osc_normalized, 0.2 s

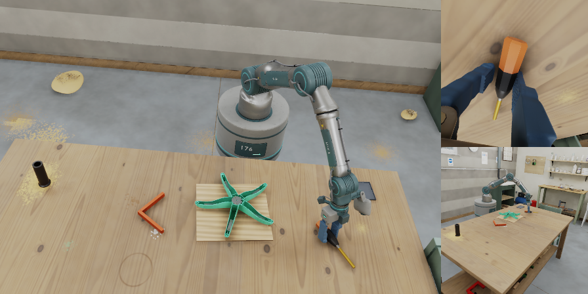R 629 311 15, 15 8 -99, -50 87 -1, 38. Base. Camera 1503 -129 1283, -71 -1 -70, -6 100 6

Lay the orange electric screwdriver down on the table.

[0.000, 0.000, 0.000, 0.000, 0.000, 0.000, -0.03, 0.000, 0.000, 0.000]
